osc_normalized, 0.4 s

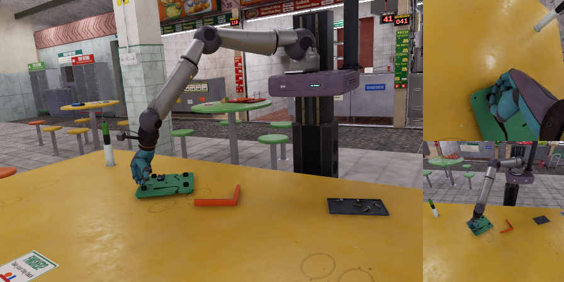R 560 -398 32, 17 26 -95, -22 -93 -30, 0, tips 17 34 107, 19 55 108, 6 43 71, -10 40 64, -21 40 57. Base. Camera 1306 466 421, -79 -58 -22, -57 81 -8

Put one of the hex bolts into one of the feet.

[-0.004, 0.006, 0.003, -0.115, 0.027, 0.000, 1.00, 0.000, 0.000, 0.000, 0.000, 0.000, 0.000, 0.000, 0.000, 0.000, 0.000, 0.000, 0.000, 0.000, 0.000, 0.000, 0.000, 0.000, 0.000]
